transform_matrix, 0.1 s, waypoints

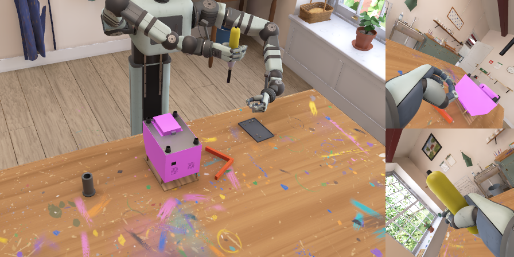R 554 149 481, 2 100 3, 100 -2 1, 0, tips 12 46 97, 18 40 104, 4 34 101, -10 36 100. L 543 207 207, -11 -99 -7, -99 11 -1, 0, tips 15 -35 89, 16 -45 91, 6 -38 53, -8 -36 47. Base. Camera 1753 -579 1218, -71 32 -63, 37 93 7
right matrix: -0.009 1.000 0.017 0.554 -0.034 -0.018 0.999 0.149 0.999 0.009 0.034 0.481; gripper: 0.000; thumb: 0.012 0.046 0.097; index: 0.018 0.040 0.104; middle: 0.004 0.034 0.101; ring: -0.010 0.036 0.100
left matrix: -0.015 -0.994 -0.110 0.543 -0.073 0.111 -0.991 0.207 0.997 -0.007 -0.075 0.207; gripper: 0.000; thumb: 0.015 -0.035 0.089; index: 0.016 -0.045 0.091; middle: 0.006 -0.038 0.053; ring: -0.008 -0.036 0.047
base: 0.000 0.000 0.000

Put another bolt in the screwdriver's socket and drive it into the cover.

right matrix: -0.012 1.000 0.019 0.553 -0.031 -0.019 0.999 0.150 0.999 0.011 0.032 0.482; thumb: 0.012 0.062 0.088; index: 0.016 0.023 0.095; middle: 0.005 0.032 0.100; ring: -0.010 0.034 0.099
left matrix: -0.014 -1.000 0.001 0.557 0.014 -0.001 -1.000 0.190 1.000 -0.014 0.014 0.217; gripper: 0.001; thumb: 0.016 -0.039 0.087; index: 0.017 -0.040 0.088; ring: -0.008 -0.035 0.048
base: 0.000 0.001 0.001
